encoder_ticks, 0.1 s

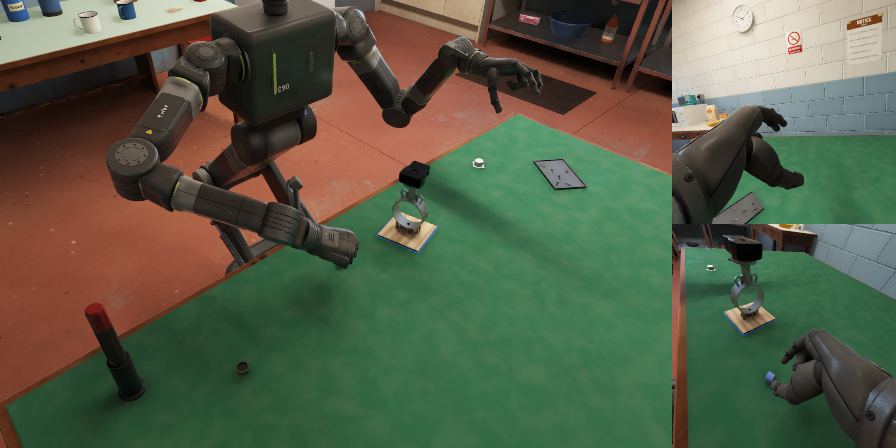R joints 70 59 -82 93 116 -47 -20, 466 -190 61, -30 36 -88, 72 69 3, 18, tips 15 24 124, 15 70 126, 7 44 74, -10 41 66, -21 39 59. L joints 19 28 17 127 29 -61 36, 529 340 287, 74 -30 -60, -67 -41 -62, 80, tips 15 1 124, 24 -94 125, 6 -94 125, -10 -40 66, -21 -39 60. Torso joints 249. Base. Camera 1071 -754 835, -57 52 -64, 67 74 0
2845,2718,1121,3110,3371,1518,1824,18,15,24,124,15,70,126,7,44,74,-10,41,66,-21,39,59,2270,2369,2236,3494,2375,1356,2463,80,15,1,124,24,-94,125,6,-94,125,-10,-40,66,-21,-39,60,249,0,0,2048

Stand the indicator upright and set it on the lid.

2788,2700,1164,3007,3508,1472,1774,18,15,24,124,15,70,126,7,44,74,-10,41,66,-21,39,59,2270,2369,2236,3494,2375,1356,2463,80,15,1,124,24,-94,125,6,-94,125,-10,-40,66,-21,-39,59,249,0,0,2048
